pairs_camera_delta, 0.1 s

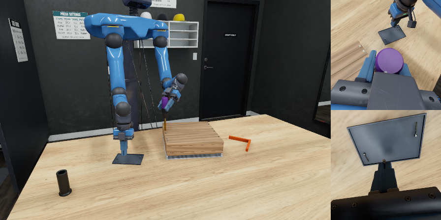R -209 217 990, 0 99 13, 100 1 -5, 2. L -11 -13 1113, -49 78 -39, -77 -18 61, 41. Base. Camera 1317, -1 -95 -30

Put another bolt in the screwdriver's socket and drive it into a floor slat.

R: position x=+0 y=+0 z=+0 grip=+1 | L: position x=+0 y=+3 z=+1 rotation rx=+0.1 ry=+0.0 rz=-0.1 grip=-10 | base forward=+0 left=+0 turn_left=+0.0
